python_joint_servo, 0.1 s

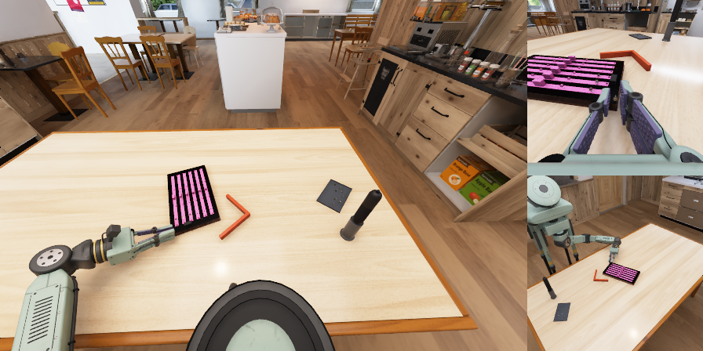R joints -118 64 86 91 45 90 86, 523 302 36, 47 -82 -31, -87 -50 0, 15. Torso joints 603. Base. Head -2 45. Camera 237 -3 574, 71 -2 -71, -4 -100 0
arm.servo_j([-2.055, 1.112, 1.502, 1.587, 0.777, 1.567, 1.495])
arm.gripper.move(0.015)
torso.move(0.603)
base.move(0.000, 0.000, 0.000)
head.move(-0.035, 0.787)

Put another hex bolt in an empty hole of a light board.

arm.servo_j([-2.053, 1.112, 1.503, 1.587, 0.778, 1.569, 1.496])
arm.gripper.move(0.011)
